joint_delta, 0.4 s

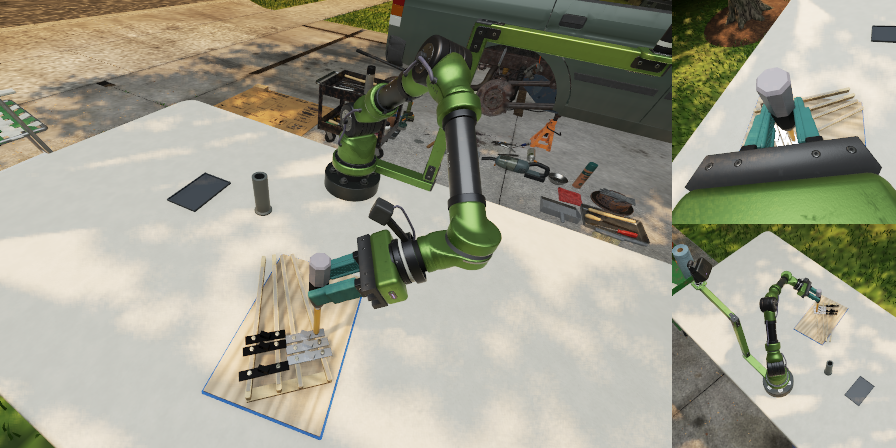R joints -54 45 -24 77 -70 89 -92, 487 159 181, 41 -76 -51, -88 -47 0, 29. Camera 721 275 562, -66 -29 -69, -47 88 8

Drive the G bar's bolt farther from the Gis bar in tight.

R501506502503501494511471
